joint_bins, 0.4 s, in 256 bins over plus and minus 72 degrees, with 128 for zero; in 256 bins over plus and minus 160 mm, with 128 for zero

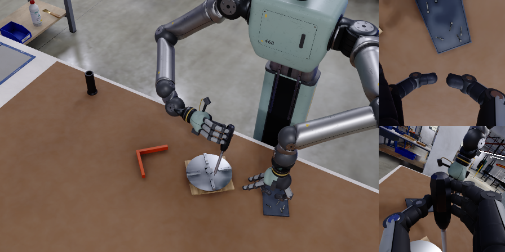R joints 8 52 -32 109 -37 35 93, 430 -69 227, 11 99 -3, 86 -8 50, 23, tips 0 -21 145, 23 19 146, 0 19 146, -23 18 147. L joints 92 32 -113 97 -67 -1 65, 522 167 123, 0 -2 -100, 0 100 -2, 12, tips 0 16 129, 23 -96 135, 0 -14 131, -23 -99 133. Torso joints 784. Base. Camera 1499 333 1477, -61 -32 -73, -48 88 2

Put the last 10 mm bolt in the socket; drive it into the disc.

138 126 131 111 114 136 160 15 128 128 128 128 128 128 128 128 128 128 128 128 119 136 125 141 135 115 132 24 128 128 128 128 126 127 128 128 128 128 128 128 132 128 128 128
